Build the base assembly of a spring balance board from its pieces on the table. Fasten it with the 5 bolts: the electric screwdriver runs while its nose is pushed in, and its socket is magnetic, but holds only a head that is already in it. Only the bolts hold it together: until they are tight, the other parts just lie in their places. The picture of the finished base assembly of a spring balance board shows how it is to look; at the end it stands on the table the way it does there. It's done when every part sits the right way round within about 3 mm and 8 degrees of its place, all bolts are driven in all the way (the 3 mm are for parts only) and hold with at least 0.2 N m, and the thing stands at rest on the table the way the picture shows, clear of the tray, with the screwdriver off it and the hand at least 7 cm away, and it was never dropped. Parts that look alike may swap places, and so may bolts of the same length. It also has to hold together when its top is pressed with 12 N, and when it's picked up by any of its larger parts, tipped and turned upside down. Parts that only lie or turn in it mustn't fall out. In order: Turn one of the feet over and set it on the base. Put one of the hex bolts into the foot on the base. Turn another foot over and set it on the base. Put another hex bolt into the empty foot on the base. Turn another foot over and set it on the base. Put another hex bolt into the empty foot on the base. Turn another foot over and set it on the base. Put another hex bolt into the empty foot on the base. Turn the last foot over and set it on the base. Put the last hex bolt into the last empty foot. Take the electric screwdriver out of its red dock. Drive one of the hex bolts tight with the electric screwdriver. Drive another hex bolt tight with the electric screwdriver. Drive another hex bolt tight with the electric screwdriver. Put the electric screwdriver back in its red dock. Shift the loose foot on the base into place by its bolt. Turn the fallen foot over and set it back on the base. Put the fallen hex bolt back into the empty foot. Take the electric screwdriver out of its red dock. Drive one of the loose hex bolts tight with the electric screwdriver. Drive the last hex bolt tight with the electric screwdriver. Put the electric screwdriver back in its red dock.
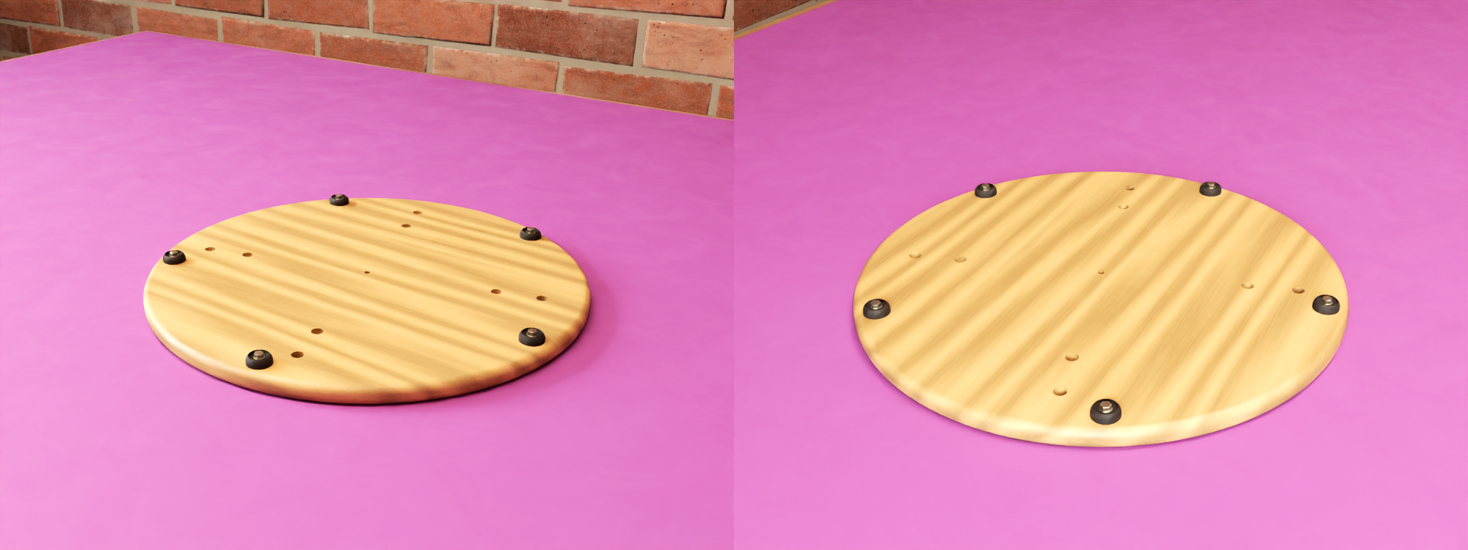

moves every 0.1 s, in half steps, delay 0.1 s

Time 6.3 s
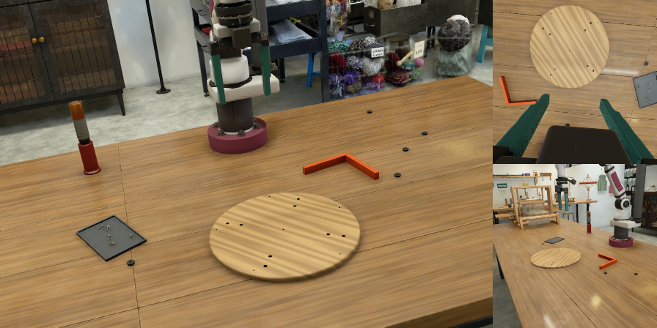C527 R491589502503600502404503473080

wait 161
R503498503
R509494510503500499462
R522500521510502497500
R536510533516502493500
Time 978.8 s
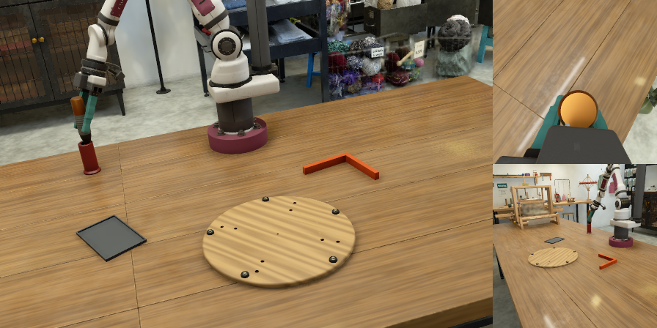C527 R378628579469589468429501571032

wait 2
R503502497
R504502495
R504502495
R502504494
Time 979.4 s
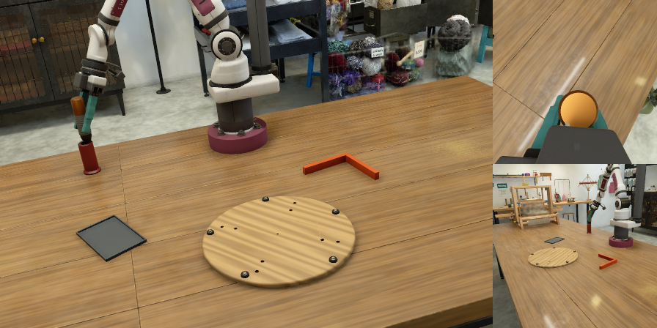C527 R379628579469589467429501571032

R500504496
R499502497
R498502495
hold
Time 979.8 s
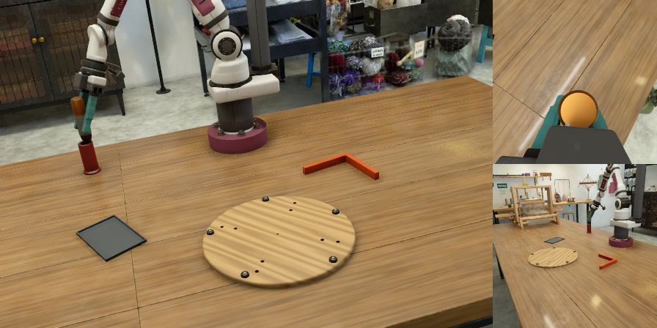C527 R379628578469589467429501571032

R498502495
R495502496
R494502498
R496502500
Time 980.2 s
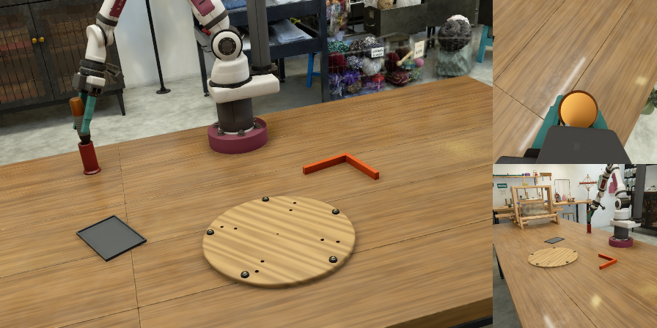C527 R378628578470589467429502571032

R495500502
R492500503
hold
R502500501
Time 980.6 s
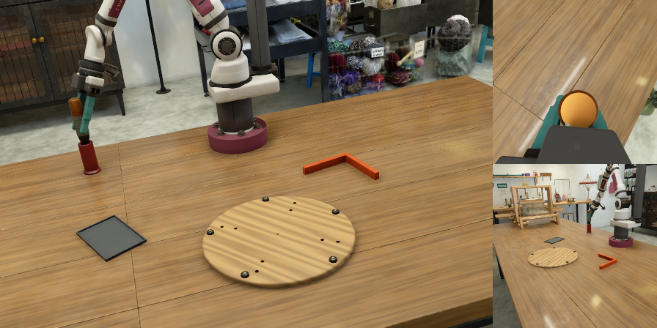C527 R377628578469589467429502571032

R502502501
R502502501
R502502501
R502504501503500499500
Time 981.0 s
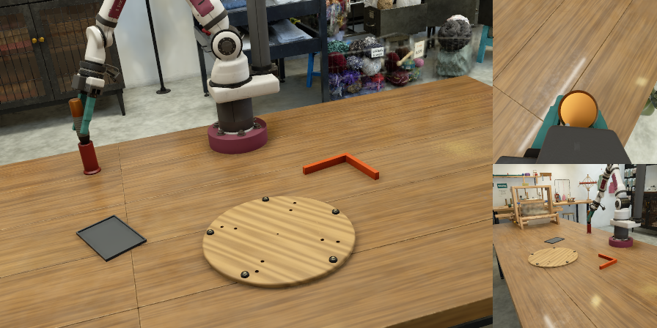C527 R377628578469589467429502571032

R501504503503500497500
R501504503503500497500
R501506503505500498500
R502506501505500498500
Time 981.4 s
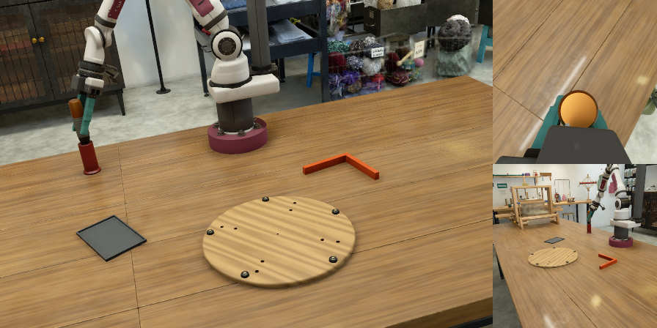C527 R377629578470590468429502571032

R501506503503500497500
R503506503503500497500
R504506501503500497500
R502506501504500495500
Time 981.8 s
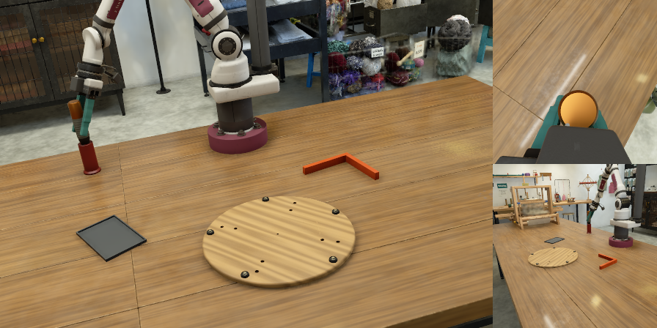C527 R377629578471591469430502571032

R504506501504500495500
R504504501
R504504501503500497500
R502506501503500497500
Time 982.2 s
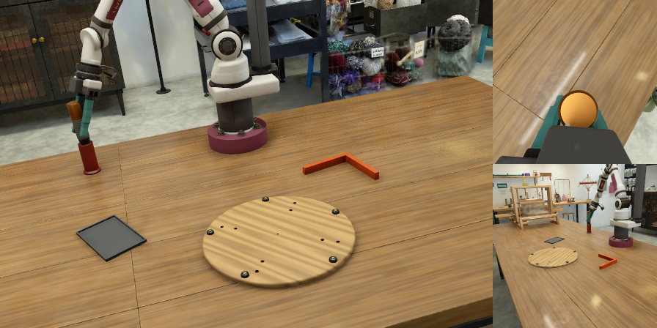C527 R377630578473592471430501571032

R502506501505500498500
R503506503
R501506503
R502504501503500497500
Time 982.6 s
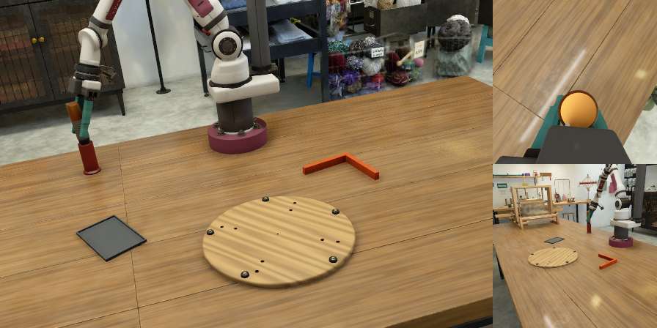C527 R377630578473592472430501571032

R500498500500500500500
hold
hold
hold
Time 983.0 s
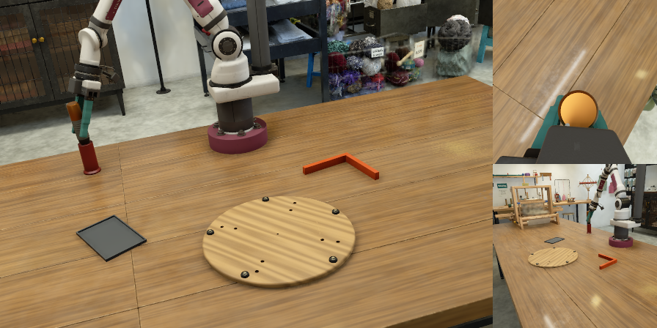C527 R377630578473592472430501571032

hold
R500500500500500500520
hold
hold
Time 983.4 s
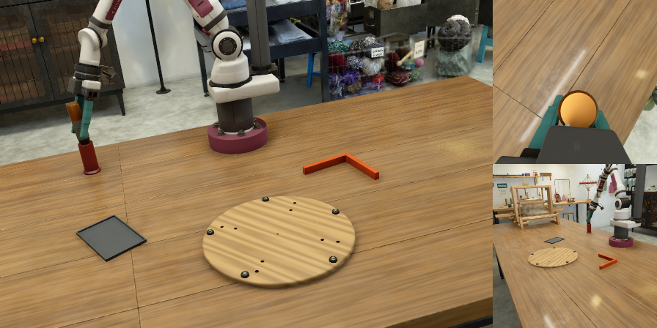C527 R377630578473592472430501571044

hold
R500500500500500500510
R500496500
R500490500
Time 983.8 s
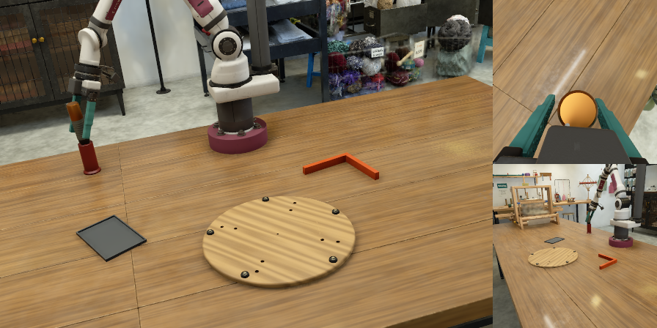C527 R377630578473592472430501571062

R500478500
R500464500
R500450500
R500440500
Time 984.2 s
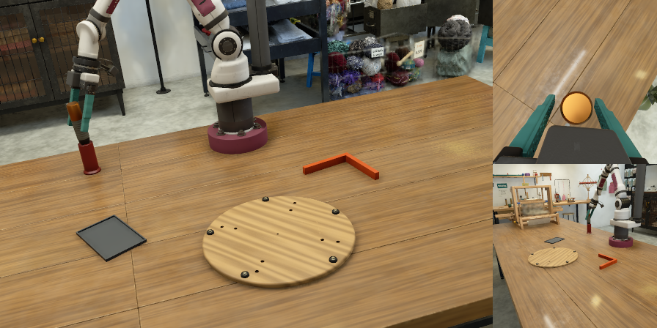C527 R377624577473592472430501571062

R500434500
R500434500
R500440500
R498450499
